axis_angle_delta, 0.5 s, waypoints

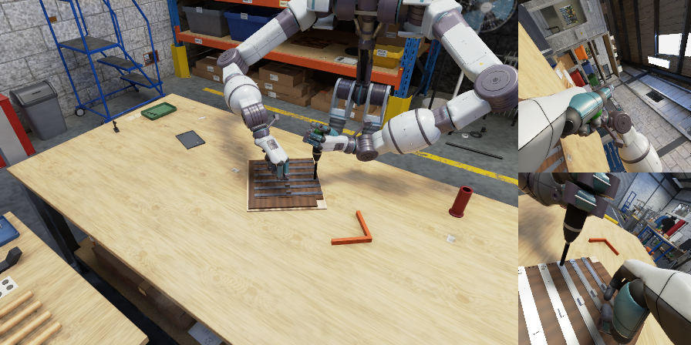R 673 -120 60, 1 0 -100, 49 87 1, 1, tips 24 43 133, 27 73 135, 9 54 93. L 549 -66 224, -12 -97 22, -99 11 -7, 0, tips 86 -116 98, 31 -57 102, 7 -52 93. Base. Camera 1591 313 844, -70 -39 -60, -47 88 -3

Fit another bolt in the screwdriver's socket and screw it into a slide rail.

right position: 0.0 0.0 0.0; thumb: 0.0 0.0 0.0; index: 0.0 0.0 0.1; middle: 0.0 -0.1 0.0
left position: 0.2 0.3 0.0; rotation: -0.78 0.62 0.07 1.0; thumb: -0.3 -0.1 0.0; index: 0.0 0.0 -0.4; middle: 0.0 -0.1 -0.3
base: 0.0 0.0 0.0
